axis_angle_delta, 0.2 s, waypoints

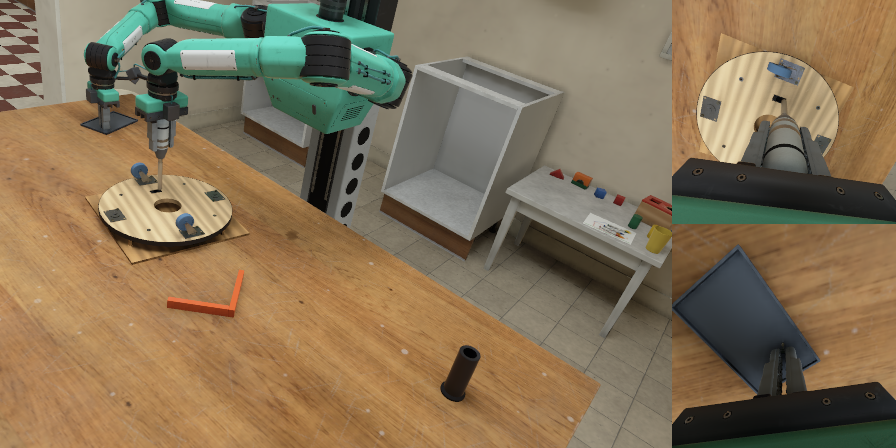R 489 -449 15, 0 1 -100, 9 100 1, 6. L 596 -8 165, 0 0 -100, -100 0 0, 35. Base. Camera 1305 999 752, -71 -47 -52, -63 75 19

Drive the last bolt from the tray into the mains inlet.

right position: 0.0 -0.1 -0.2; rotation: -0.26 -0.38 0.89 0.6; gripper: 0.0
left position: 0.0 0.1 -0.5; rotation: -1.00 0.01 -0.01 0.8; gripper: 0.0
base: 0.0 0.0 0.0
